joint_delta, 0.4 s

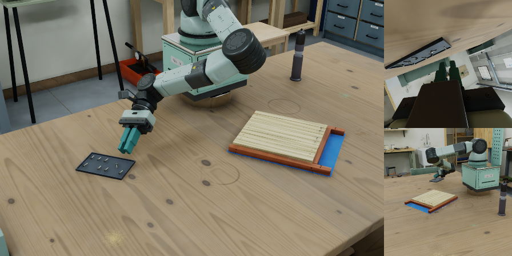R joints 12 96 -51 128 4 -82 -100, 230 -468 60, 50 -73 -47, 86 45 23, 11. Camera 1258 -960 778, -71 50 -50, 58 82 0

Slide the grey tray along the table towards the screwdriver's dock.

R548438531502471498595500
